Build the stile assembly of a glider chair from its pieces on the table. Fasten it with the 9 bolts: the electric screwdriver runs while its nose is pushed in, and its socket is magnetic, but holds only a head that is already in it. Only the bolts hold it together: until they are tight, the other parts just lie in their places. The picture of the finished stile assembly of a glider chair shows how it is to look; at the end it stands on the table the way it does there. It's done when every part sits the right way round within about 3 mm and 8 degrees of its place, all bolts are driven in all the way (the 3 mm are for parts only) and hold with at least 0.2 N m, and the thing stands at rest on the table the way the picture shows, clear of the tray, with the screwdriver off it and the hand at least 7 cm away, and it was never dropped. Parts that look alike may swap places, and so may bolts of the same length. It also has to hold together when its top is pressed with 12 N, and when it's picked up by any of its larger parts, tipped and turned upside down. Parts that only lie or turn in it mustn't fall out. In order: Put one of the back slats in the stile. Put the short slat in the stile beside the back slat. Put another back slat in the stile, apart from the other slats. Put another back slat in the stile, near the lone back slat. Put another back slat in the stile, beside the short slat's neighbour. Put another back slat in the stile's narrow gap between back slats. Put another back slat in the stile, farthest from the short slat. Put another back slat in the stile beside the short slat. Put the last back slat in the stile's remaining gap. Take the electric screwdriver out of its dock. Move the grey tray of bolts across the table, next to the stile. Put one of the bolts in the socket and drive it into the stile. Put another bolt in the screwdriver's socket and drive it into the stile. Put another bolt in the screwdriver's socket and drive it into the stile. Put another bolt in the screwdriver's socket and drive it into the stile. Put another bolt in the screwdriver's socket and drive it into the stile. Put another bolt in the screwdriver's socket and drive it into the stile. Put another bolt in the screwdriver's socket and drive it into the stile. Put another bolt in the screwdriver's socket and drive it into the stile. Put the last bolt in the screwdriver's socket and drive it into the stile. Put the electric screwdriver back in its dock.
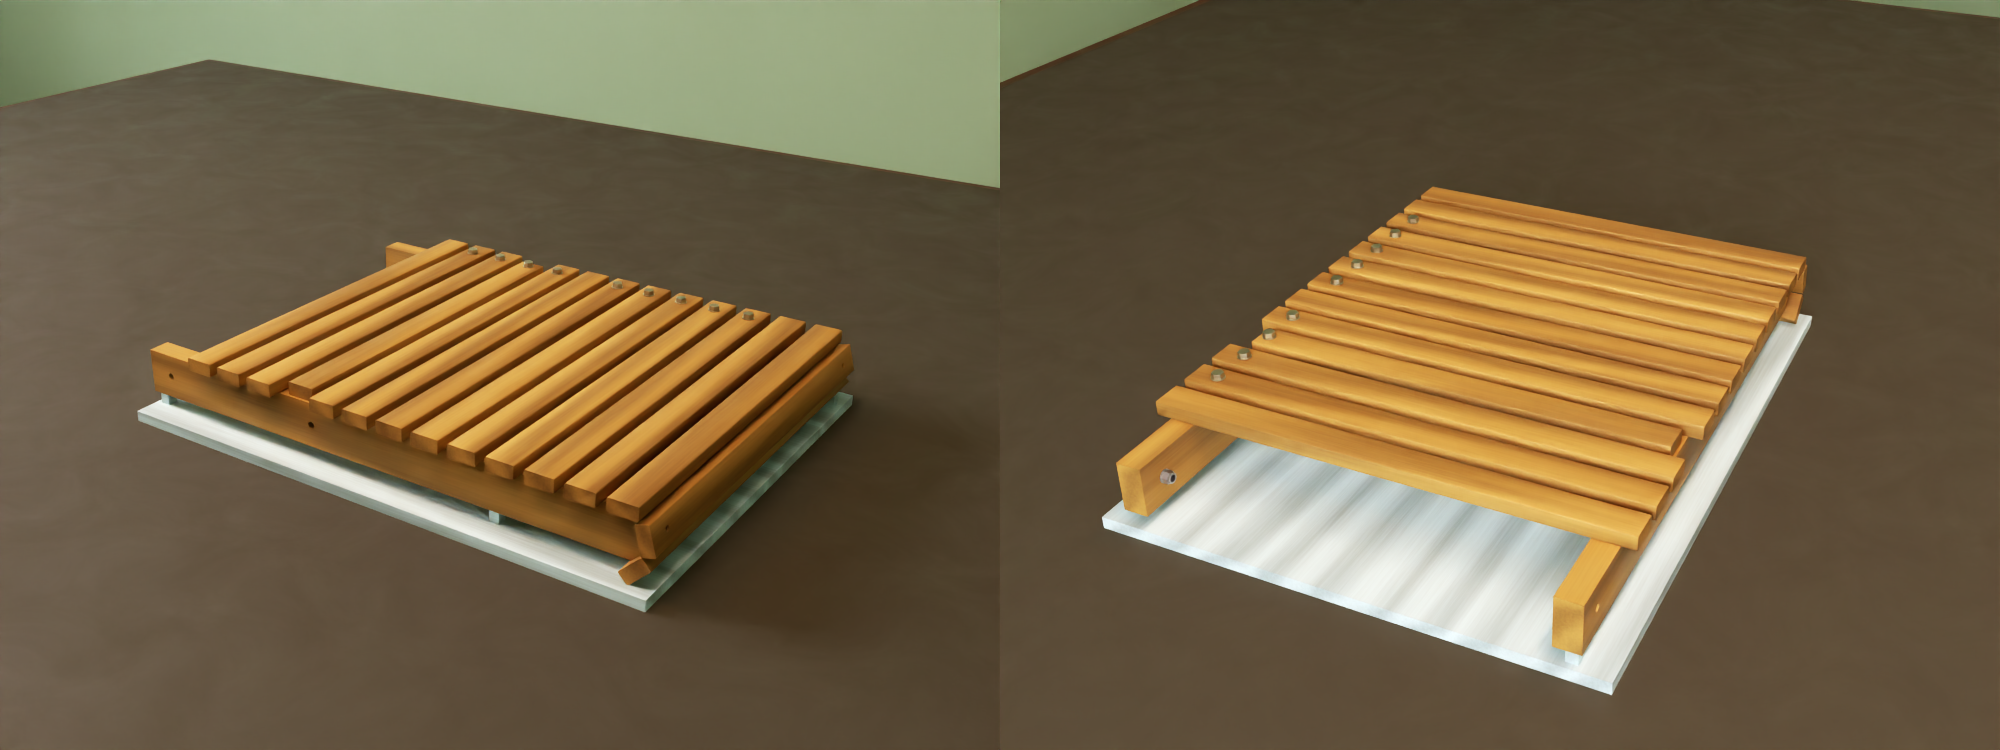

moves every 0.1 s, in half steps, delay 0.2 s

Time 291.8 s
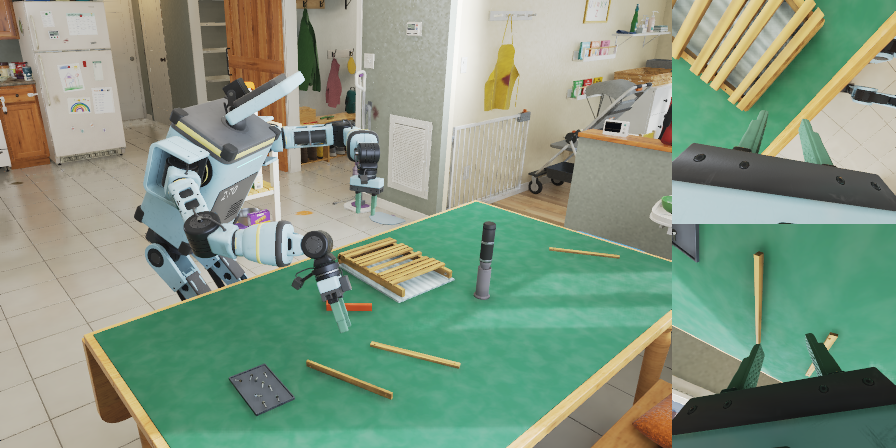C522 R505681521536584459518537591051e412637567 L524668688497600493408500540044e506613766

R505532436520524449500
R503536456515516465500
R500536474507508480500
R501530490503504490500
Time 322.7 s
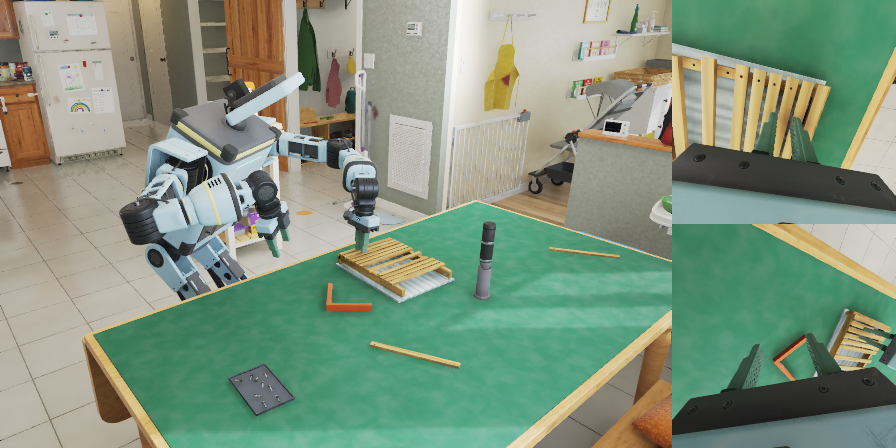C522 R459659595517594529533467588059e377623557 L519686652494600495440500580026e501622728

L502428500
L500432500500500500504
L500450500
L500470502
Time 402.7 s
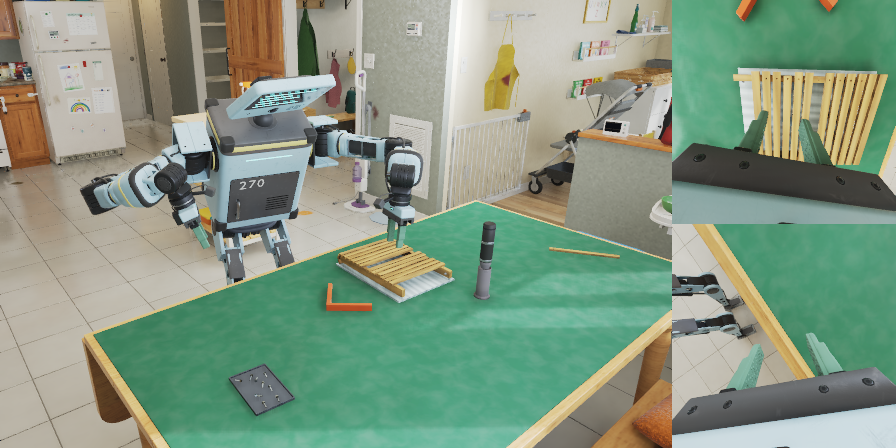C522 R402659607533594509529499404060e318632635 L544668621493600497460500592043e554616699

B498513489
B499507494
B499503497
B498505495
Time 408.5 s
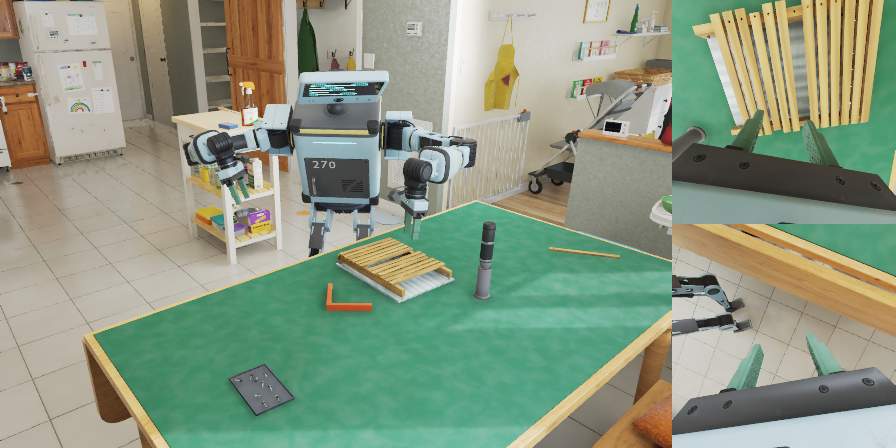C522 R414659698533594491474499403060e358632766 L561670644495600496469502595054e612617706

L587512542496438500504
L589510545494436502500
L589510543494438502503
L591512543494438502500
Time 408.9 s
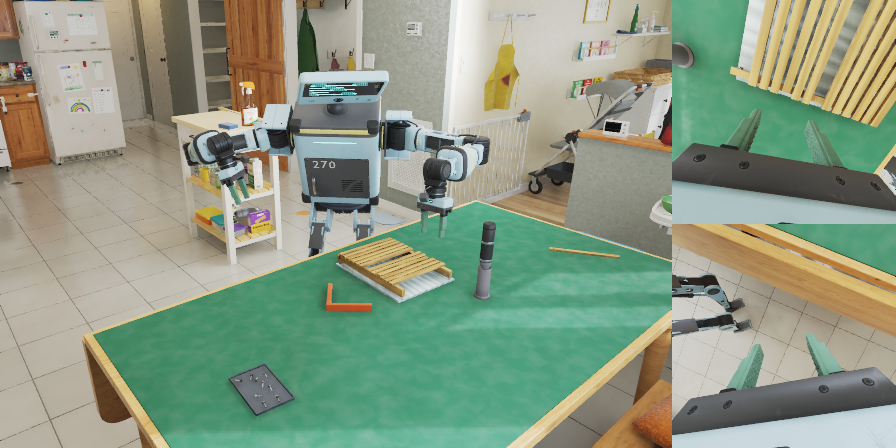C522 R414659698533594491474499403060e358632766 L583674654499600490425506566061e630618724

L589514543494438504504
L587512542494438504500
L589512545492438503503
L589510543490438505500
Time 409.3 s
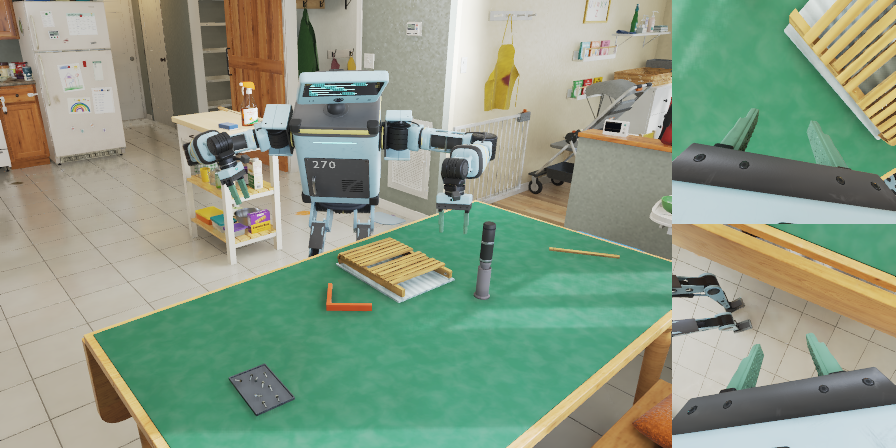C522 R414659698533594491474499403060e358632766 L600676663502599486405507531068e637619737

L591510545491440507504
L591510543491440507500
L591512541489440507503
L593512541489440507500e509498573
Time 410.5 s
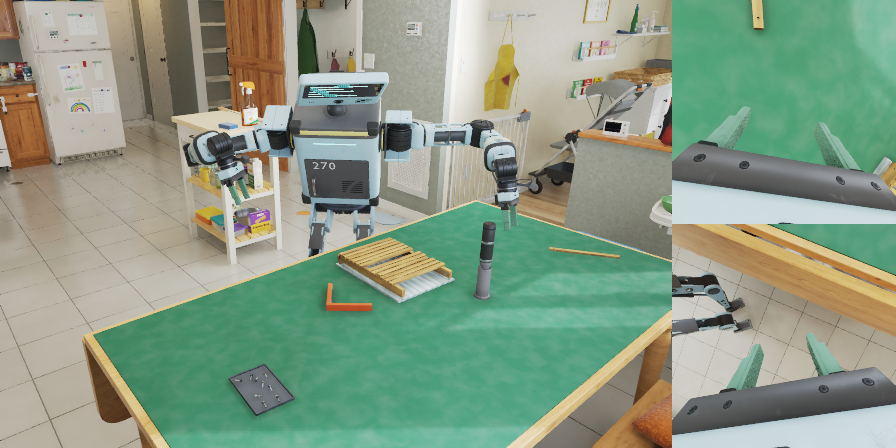C522 R414659698533594490474499403060e358632766 L661683692513595471458479412089e645616784

L587510542485442515504
L589508543483442515500e496510524
L587508540483444515500
L579512538485450515500
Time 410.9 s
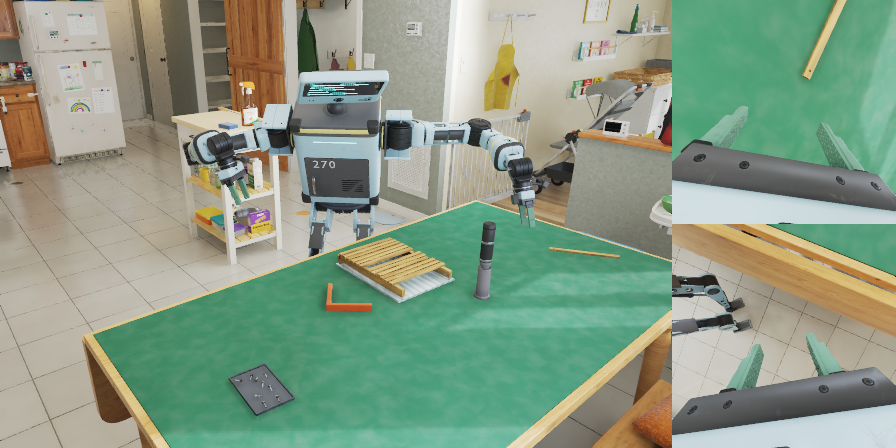C522 R414659698533594491474499403060e358631766 L680686702516593467502466406096e644618790

L566514531487458513503
L547508521491470507500
L529504514496482504500
L512502507498492502500e500508502
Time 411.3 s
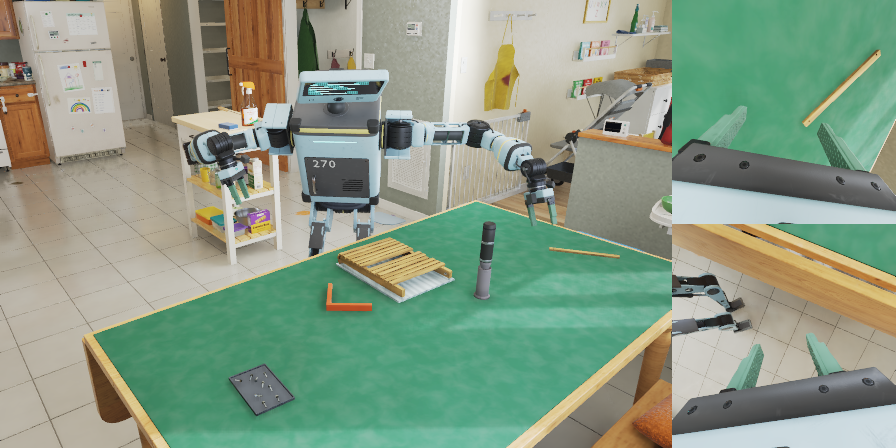C522 R414659698533594491474499403060e358631766 L696688709519591463538459417099e644619791

hold
hold
hold
hold
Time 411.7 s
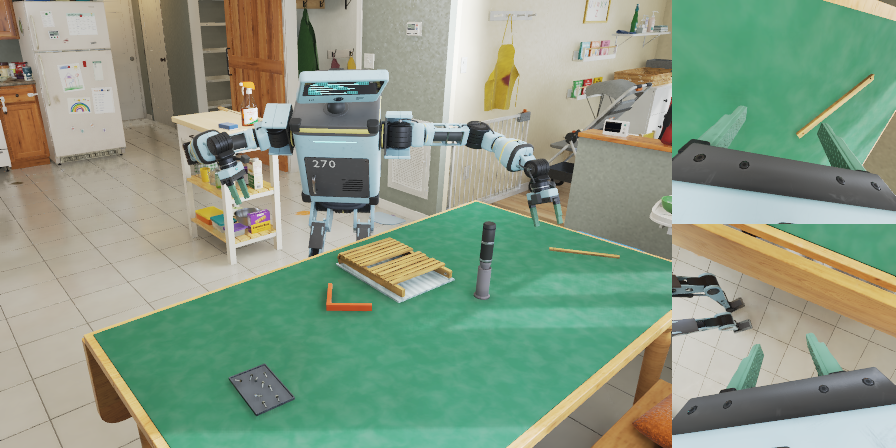C522 R414659698533594491474499403060e358631766 L698688711520591463543458420099e643620791

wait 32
L500500500500500500496
L504500494502504496500
L509500485505508492487
L516498467509516483500
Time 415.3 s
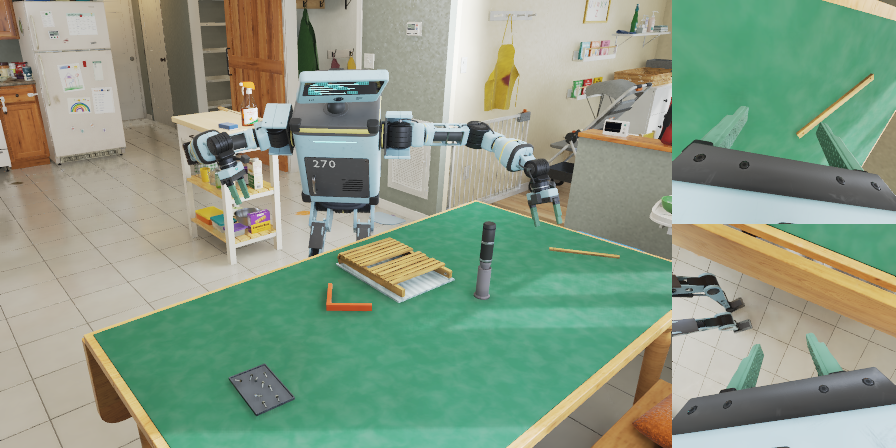C522 R414659698533594491474499403060e358631766 L699688710521591463542458419095e644620791

L526496452516526473482
L535496434525536464500
L540496421529542458479
L540496415533542458500
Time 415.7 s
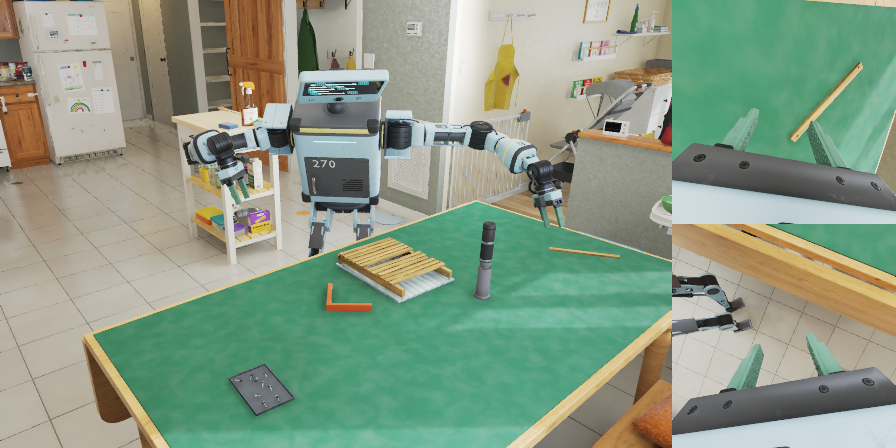C522 R414659698533594491474499403060e358631766 L703688703529590468523461411065e645619783

L540496415537542459487
L536500424535538462500
L531510438528530470500
L523520460520520479500
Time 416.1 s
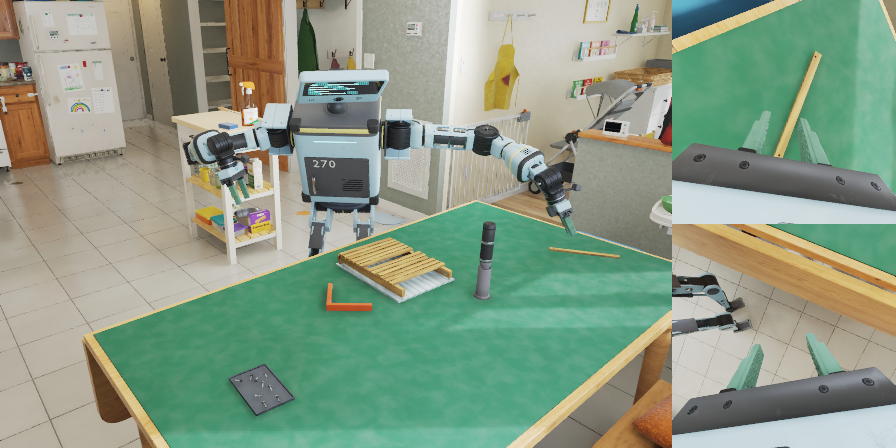C522 R414659698533594491474499403060e358631766 L712687683549585480481488403038e643619754

L514530477511510489500
L509528491504504494500
L504522498502502498503
L500514502500500500500
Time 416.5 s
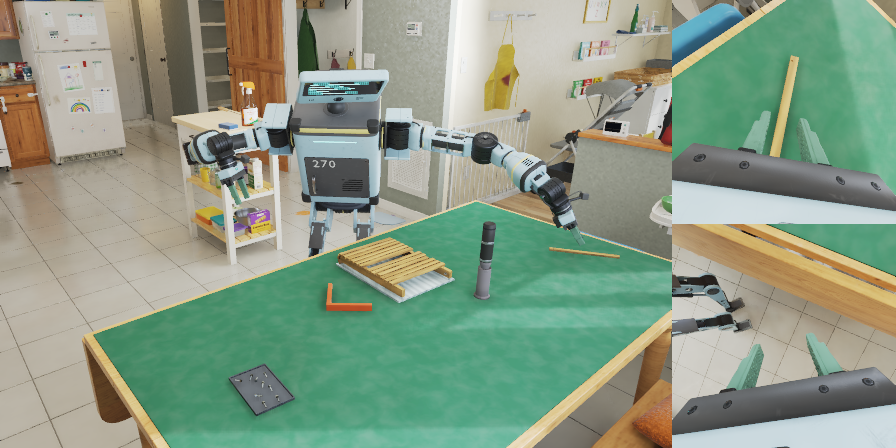C522 R414659698533594491474499403060e358631766 L716693677555582483471500404038e639623742

L500506502500500500495
hold
hold
hold
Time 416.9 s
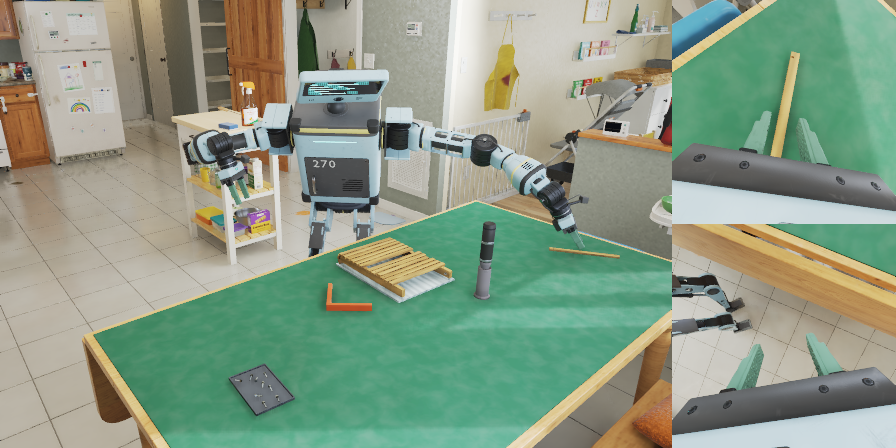C522 R414659698533594491474499403060e358631766 L716694677555582483470500405036e639624741

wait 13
L500504500
L500508498
L500516498
L498524500
L500524500
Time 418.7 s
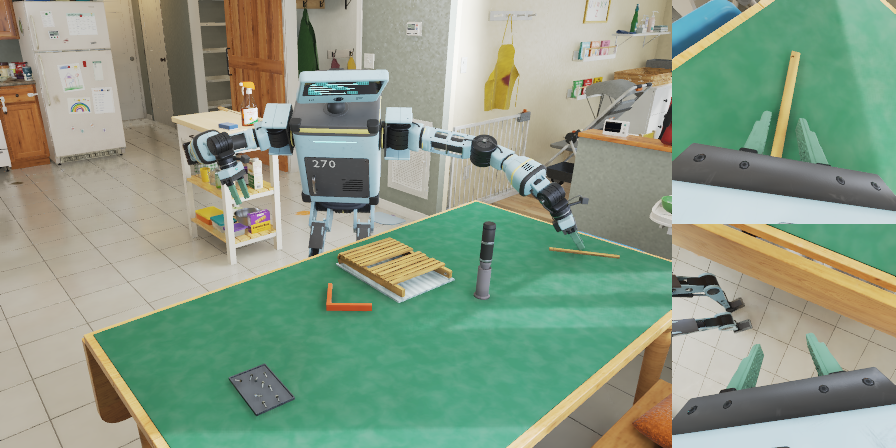C522 R414659698533594491474499403060e358631766 L716696677555582483470500405036e638624741

L500516500
L500508500
hold
hold
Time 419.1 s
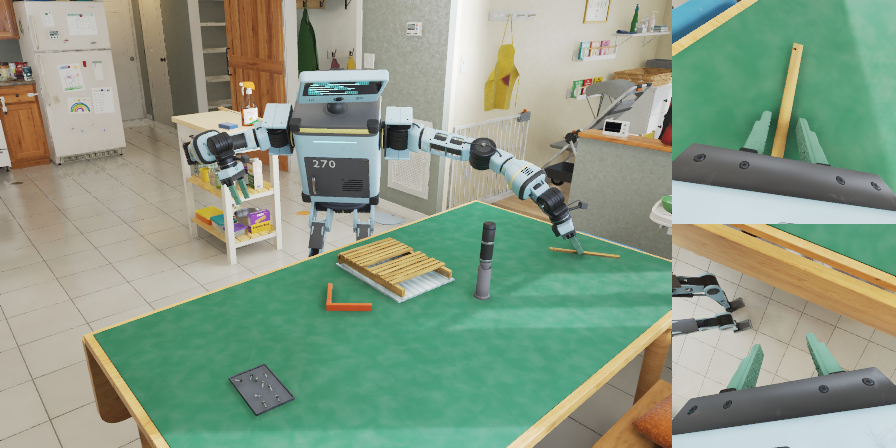C522 R414659698533594491474499403060e358631766 L716700677555582483470500404036e637627739

L500500500500500500464
hold
hold
hold
hold
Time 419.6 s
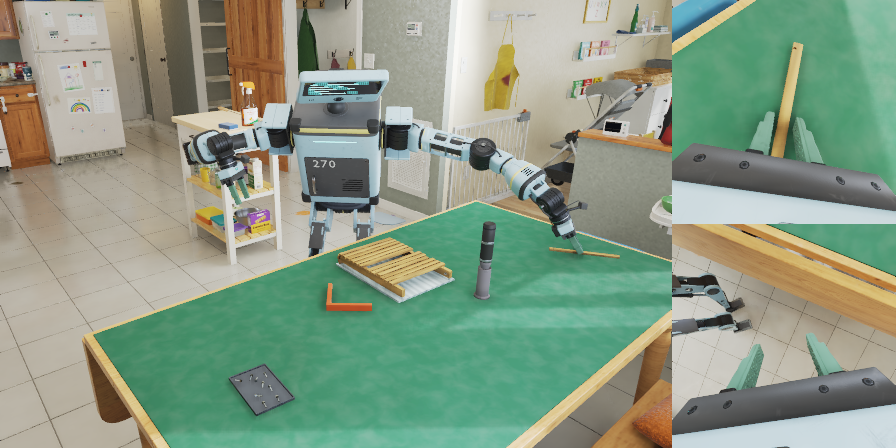C522 R414659698533594491474499403060e358631766 L716700677555582483470500405015e637627739

hold
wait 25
R500500500500500500503
R504500498500496498500 L500492500
R510500497498492498494 L500482502
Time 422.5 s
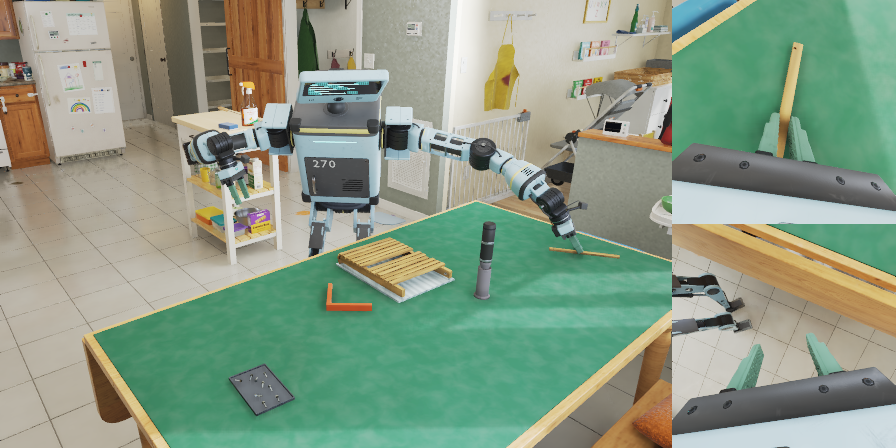C522 R414659698533594491474499403063e358631766 L716700677555582483470500405014e637627739

R520500495496486496500 L500466502
R531500492495480492497 L496452500
R541500489493474487500 L484444499498496506500
R549500488491466485496 L468444502499494512500
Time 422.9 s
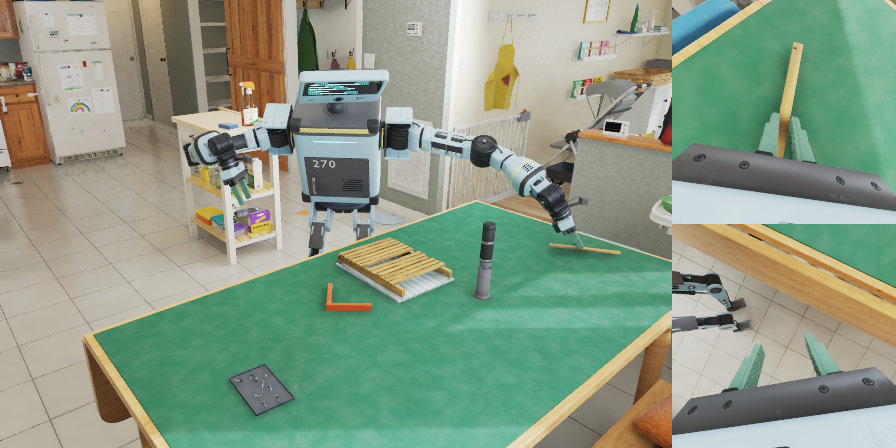C522 R418659697537592492484498401054e359633763 L716693677555582483470500405014e639623742

R557500484489460483500 L445450506499492518500
R563498483487458481497 L427458507498488524500
R566498481483458481500 L413462508500486528500
R566498481482458479496 L403464505500484530500
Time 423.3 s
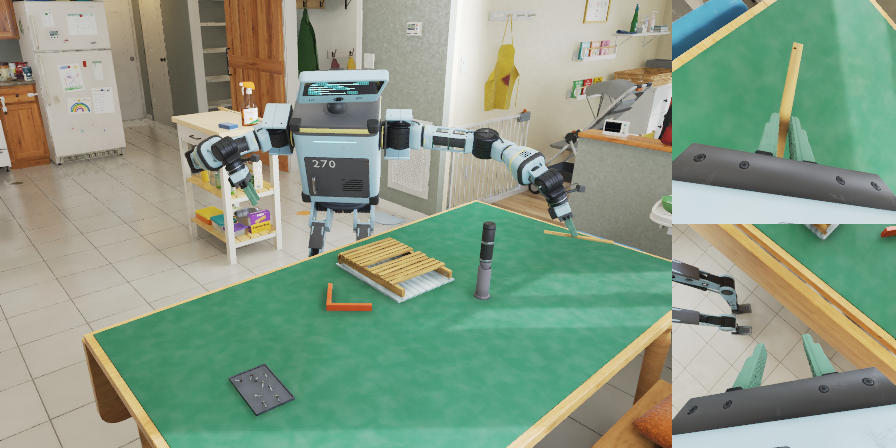C522 R430659694550587498511491401047e363638756 L705682678546588485477495403014e643619751

R564500481482458479500 L401464505502482532500
R564500481480460478496 L401462505502482532500
R563500483478462476500 L403464505504484532500
R561498482476462476497 L401464507504484532500
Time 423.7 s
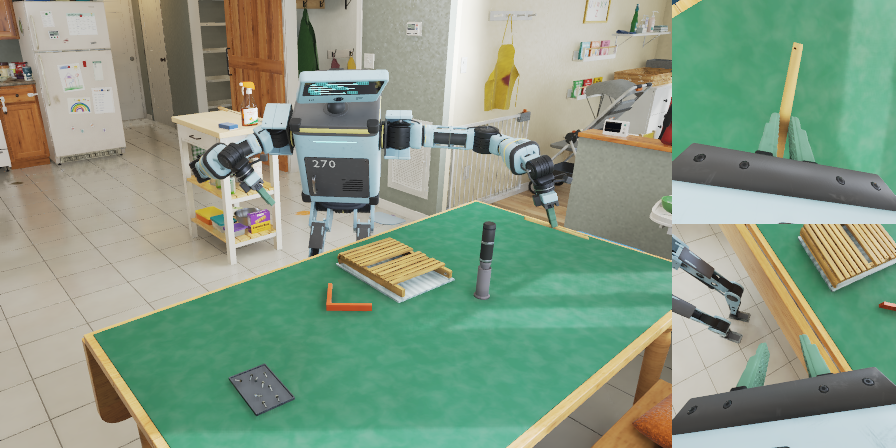C522 R444659689563578504539473412039e370645747 L684674679527596489491491401014e644617757

R562496480476464476500 L401464507506482532500
R564496481474464474496 L401466507508482533500
R566496481472466474500 L397472505508482533500
R564498481472468474496 L393476504508480531500
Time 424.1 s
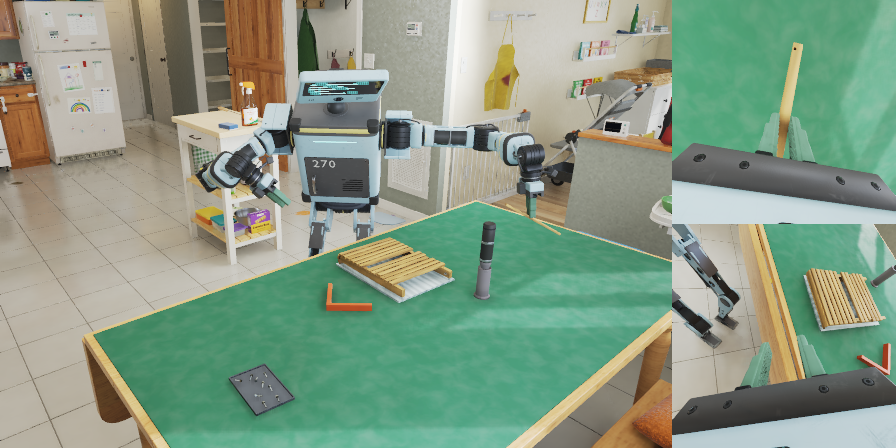C522 R456658686573568509552453429032e376650742 L666667680509599494503493400014e644616758

R562498480472470472500 L393478508510480533500
R564498481470472472497 L395480510512482533500
R563498483468474472500 L395484508514482533500
R563498485468474472496 L393488506514480533500
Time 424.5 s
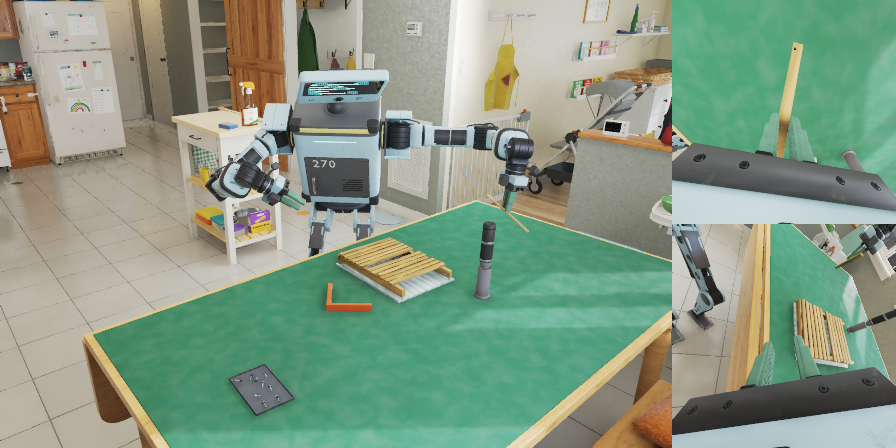C522 R470658682583554516555429455025e386657735 L644661681487599499518501402014e644616758

R563498483468476472500 L391488504514480531500
R564496481466478469496 L389486504516482531500
R562496480464480467500 L389484504518482531500
R559496482464482467497 L391482504518482531500
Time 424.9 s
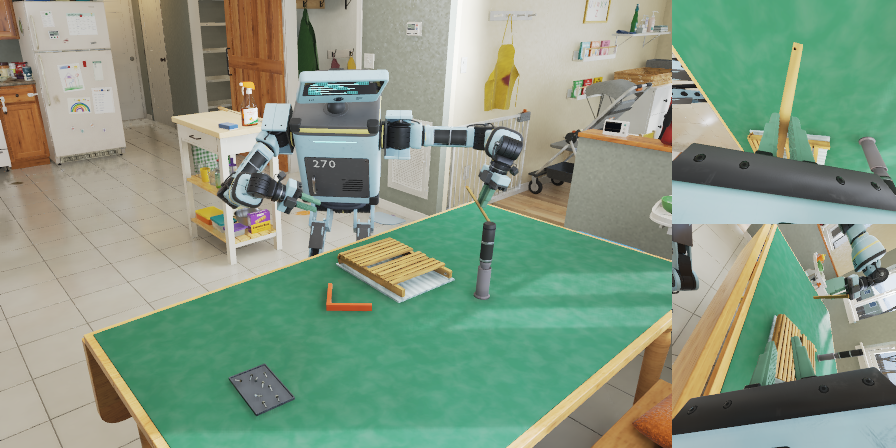C522 R486657678590537522541409488017e401664729 L618658683462592505531518407014e644615756

R559496482464484469500 L393486506518484531500
R560494480464484469496 L393492506520484532500
R560494478464486467500e570514481 L393498504522484532500
R560496478466490467500 L393504504522484530500e494500477
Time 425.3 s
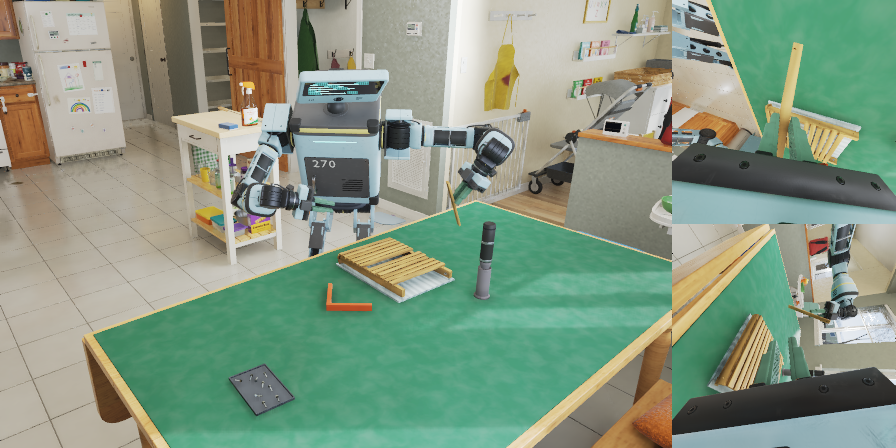C522 R499656674594522526517403517010e415667726 L596655684442581511536537414014e643616753

R559498482468492470500e565506489 L393510504522486530500
R557494490472494474500 L393514504524486530500e492500473
R554502496479496480500e551508492 L395518506526488530500
R550490498481496485503 L397508505524488528500e489500465
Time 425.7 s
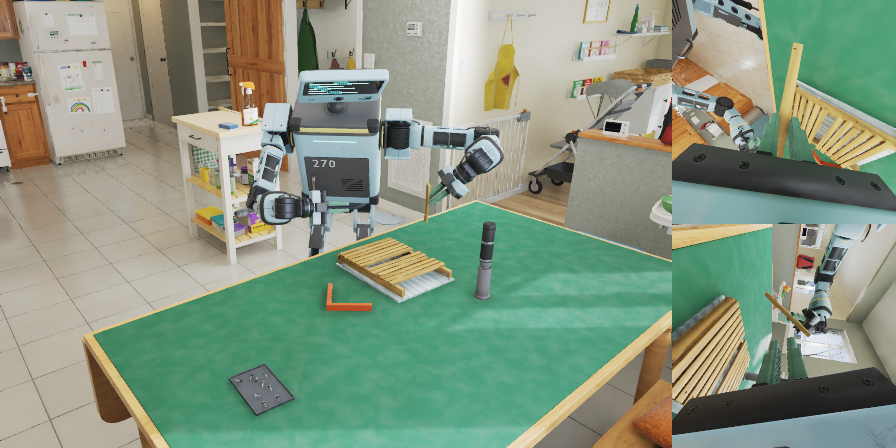C522 R511656670595506530494408539010e429668723 L573657685426565516534558426014e641617748

R548506503491498491500e534510496 L399516507526488528500
R545494509492500493495 L400508503524488528500e483502457
R545506513 L405518507526492526500
R543494513 L416506502522492524500
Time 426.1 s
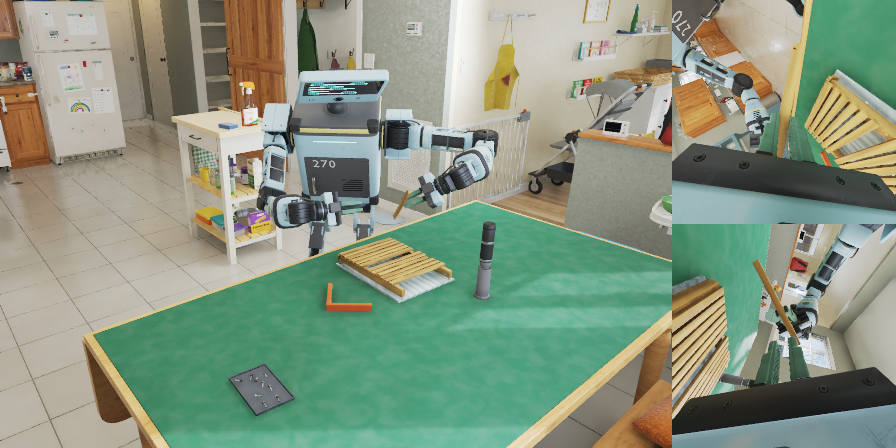C522 R522656671595501532485413547008e438669722 L552659686413545520526576441014e638619740

R539500513 L434510503519494517500
R533502512 L454508503513496511500
R527500510 L476504500506498506500
R522500508
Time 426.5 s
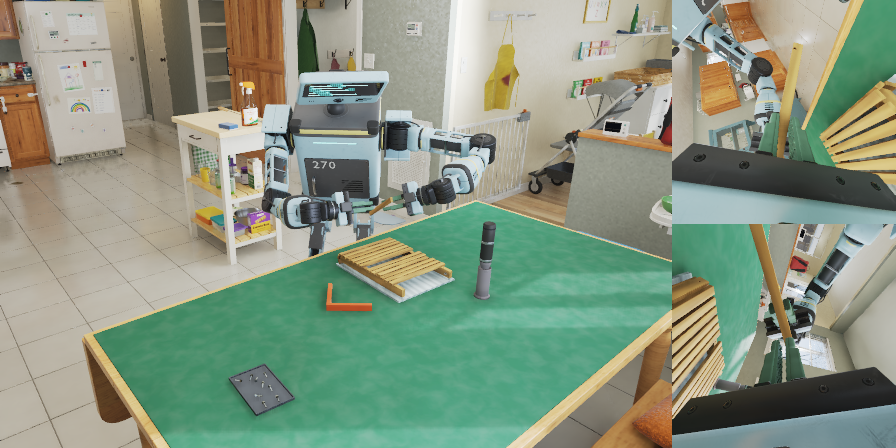C522 R530655674595501532485413548007e441669723 L538660687408531522518586451014e635621733

R516500505
R510500503
hold
R502500500
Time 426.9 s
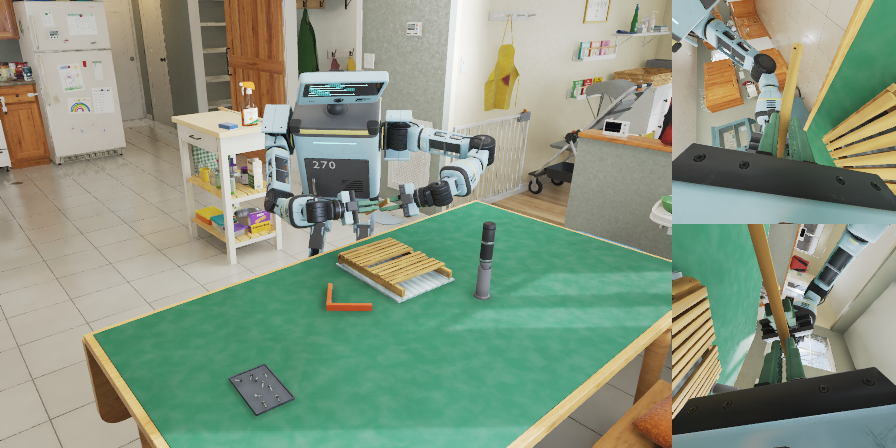C522 R534655675595501532485413548007e444670723 L536661687407529521516587453014e634622732

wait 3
B500500502
B500500511
B499500524
L500500500 B499499538
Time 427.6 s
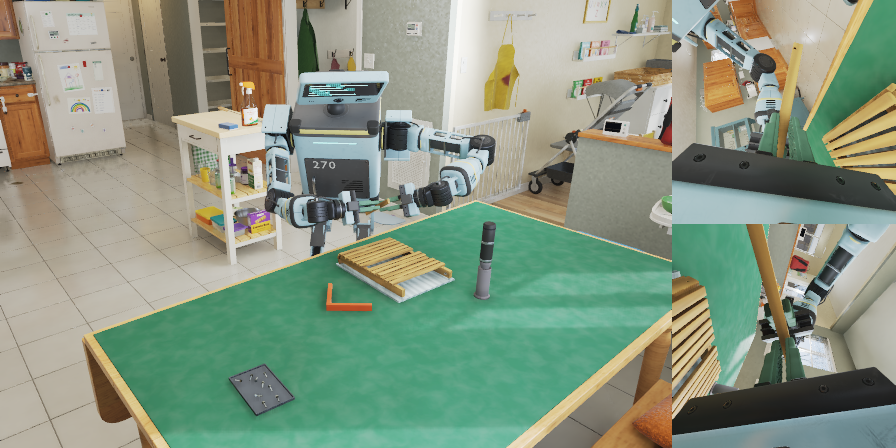C522 R535655675595501532485413548007e445670722 L537661687407529521516587453014e635622733

B499499550
B499499561
B498499568
B498499572
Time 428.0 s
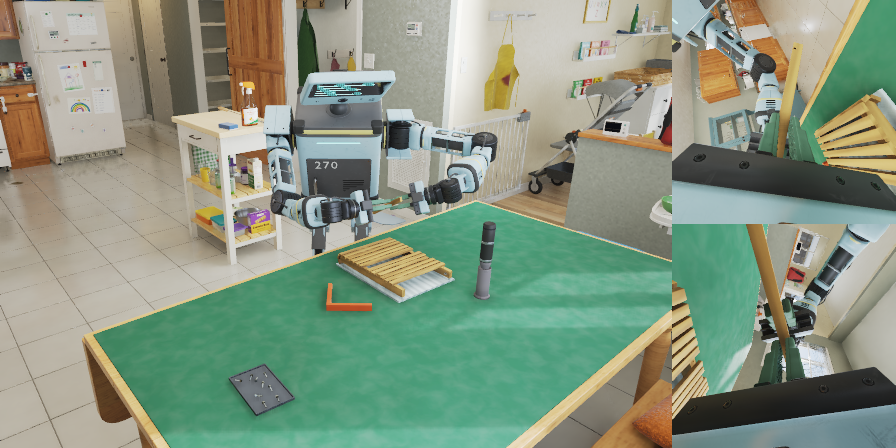C522 R547655680591501541480413546007e452670718 L547661691405529511521586455014e640622747

B498499573
B498499572
B499499568
B499499560
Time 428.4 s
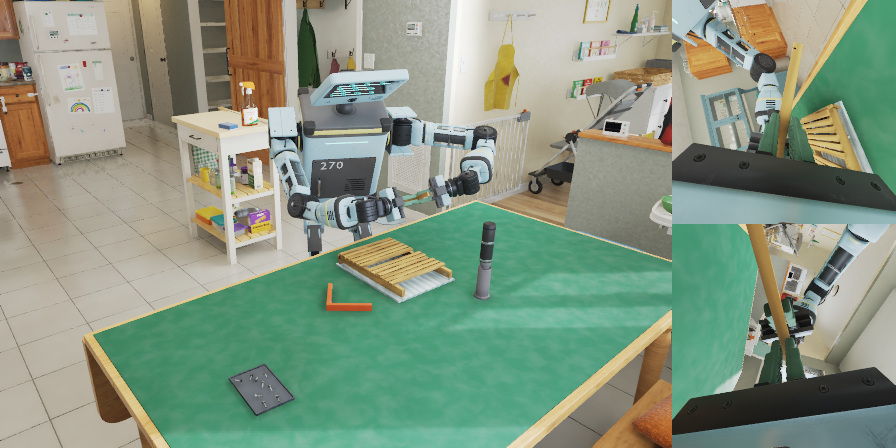C522 R574655695578501562470413540007e475670709 L571661706405529488532586461014e649622786

B499499551
B499499539
B499500525
B500500511
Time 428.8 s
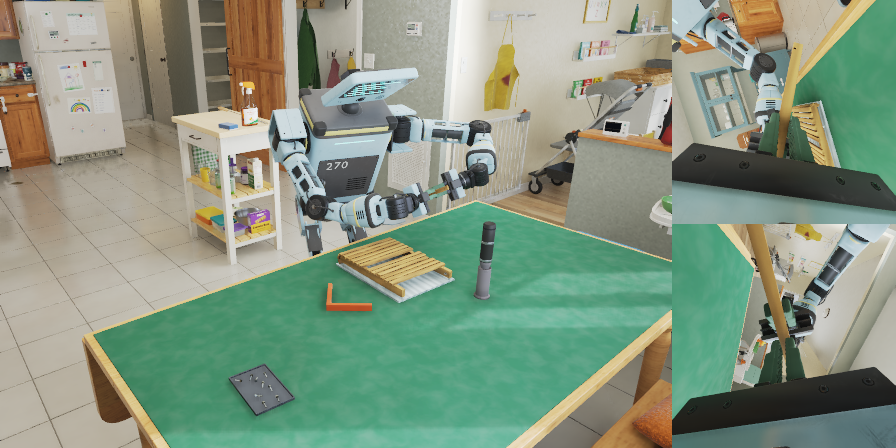C522 R590655710567501575463413534007e489670706 L586661720409529472538587467014e648622810

hold
hold
hold
hold
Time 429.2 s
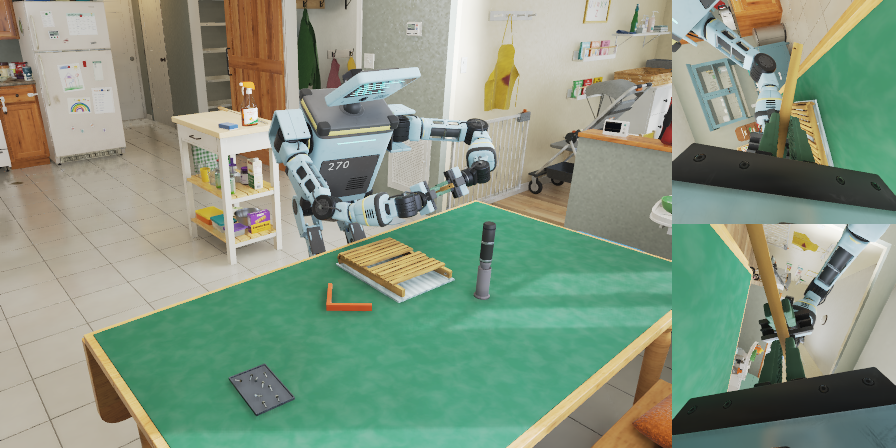C522 R593655713564501577462413533007e491670706 L588661723409529469539587468014e648622813

hold
hold
hold
hold
hold
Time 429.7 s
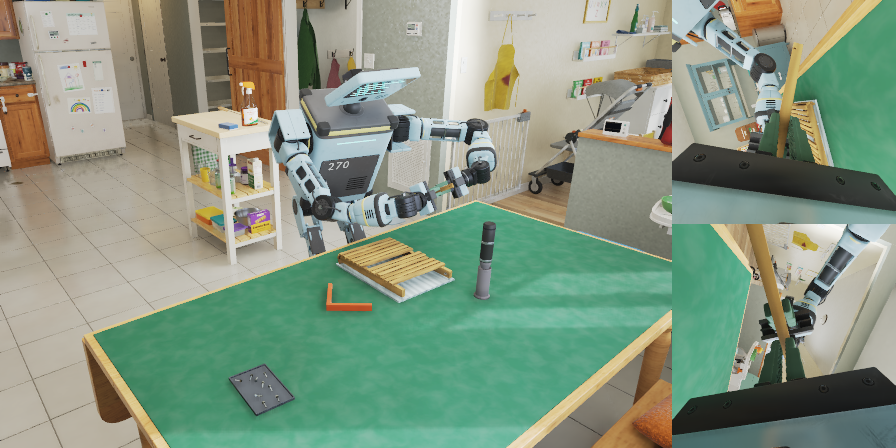C522 R593655712564501577462413533007e490670706 L588661723409529469539587468014e648622813

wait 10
R498498504
R500498506
R502500504
R504500504
R504500504
R504500504
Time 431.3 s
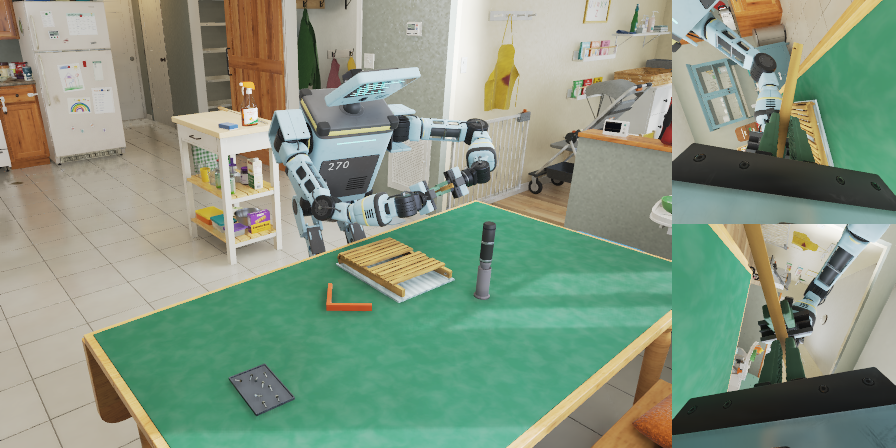C522 R593655713564501577462413533007e490670706 L588661723409529469539587468014e648622813

R504500504
R504500504
R504500502
hold
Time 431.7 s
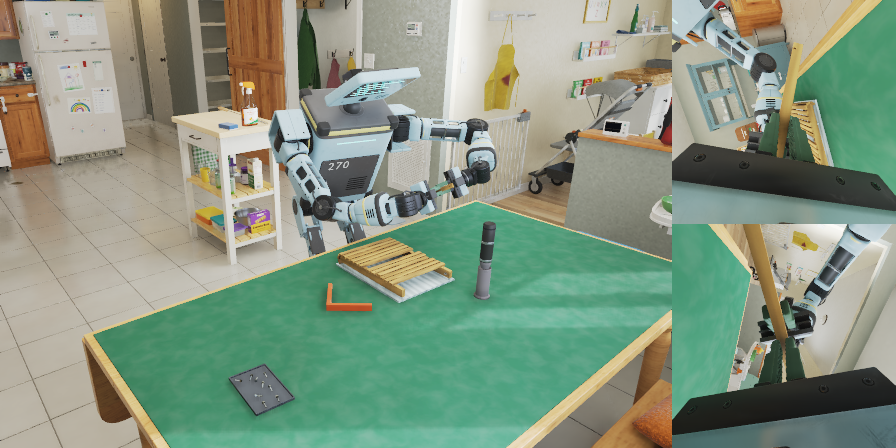C522 R593655714564501577462413533007e491670706 L588661723409529469539587468014e648622813

R502500502
hold
R502500502
R502500502
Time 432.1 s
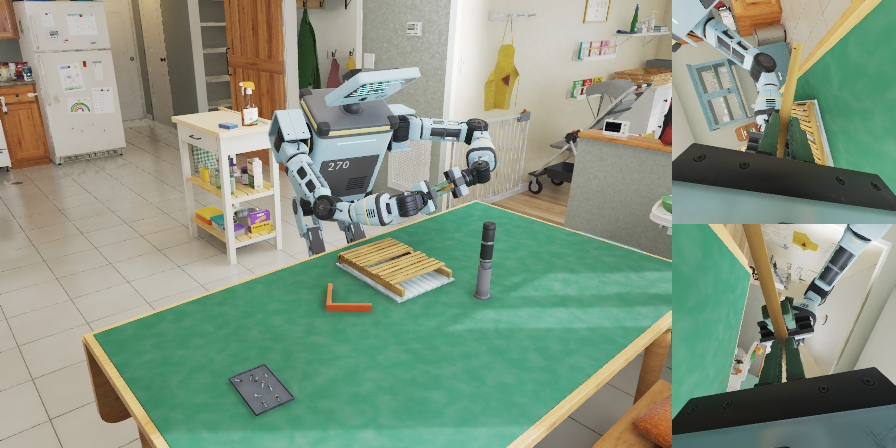C522 R594655715564501577462413533007e491670707 L588661723409529469539587468014e648622813

R502500502
R500500500 L500500500
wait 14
R498500498500500500518
hold
hold
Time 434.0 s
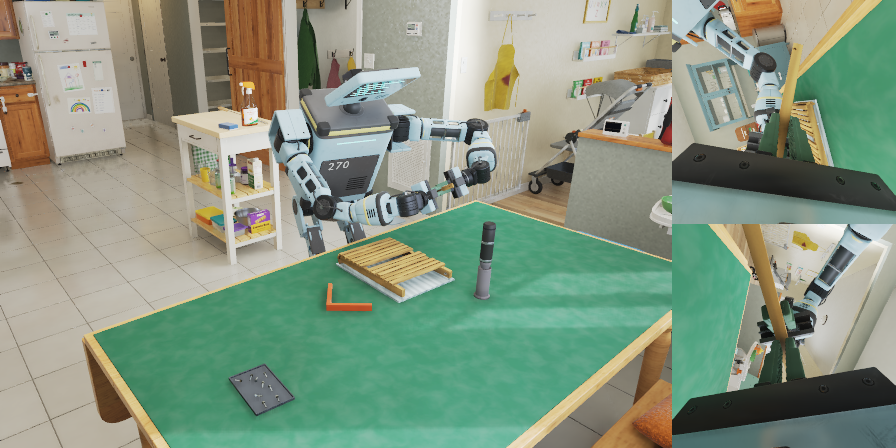C522 R594655715564501577462413533007e491670707 L588661723409529469539587468014e648622813

hold
hold
R502500502
R504500504
R504500504
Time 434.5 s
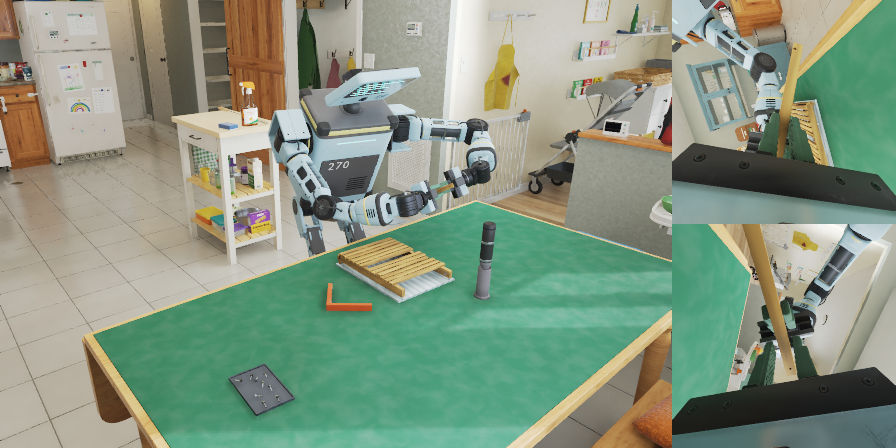C522 R594655714564501577462413533025e491670707 L588661723409529469539587468014e648622813

R502500504
hold
hold
hold
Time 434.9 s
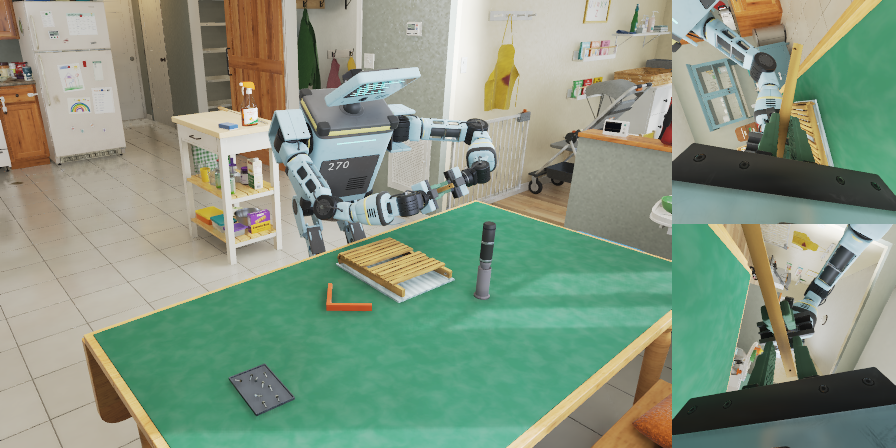C522 R595655715564501577462413533025e492670707 L588661723409529469539587468014e648622813

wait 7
R500500500500500500475
hold
hold
hold
hold
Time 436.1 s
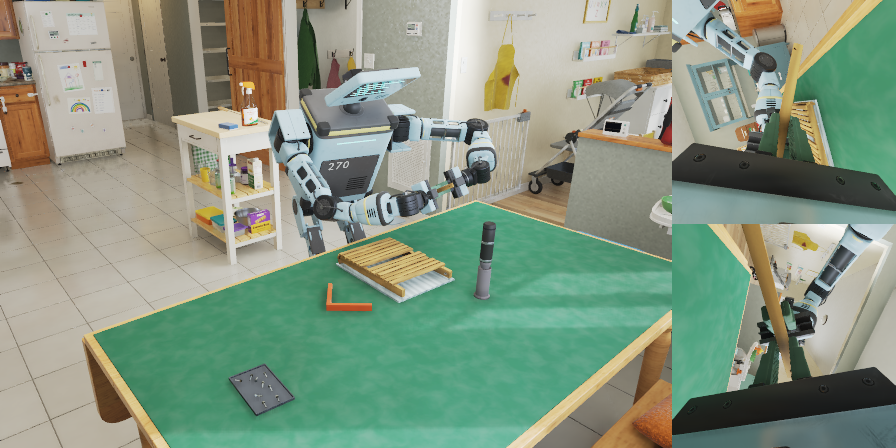C522 R595655715564501576462413533015e491670707 L588661723409529469539587468014e648622813

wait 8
L500500500500500500522
hold
hold
hold
L504500502
